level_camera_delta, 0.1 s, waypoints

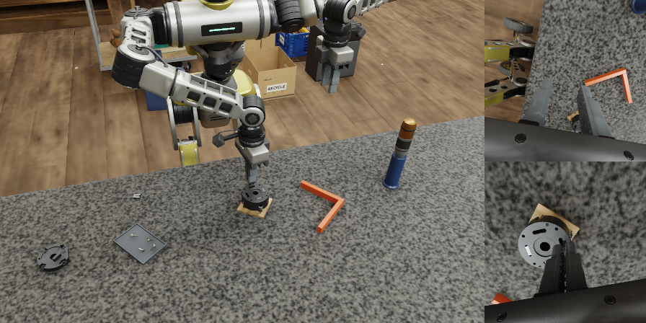R 29 757 848, 1 100 0, -40 0 92, 4. L 240 573 1019, 0 100 0, 33 0 -94, 31. Base. Camera 842, 0 64 77, 100 -1 0

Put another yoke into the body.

R500504501500500500505 L499501500500499500500 B500500500
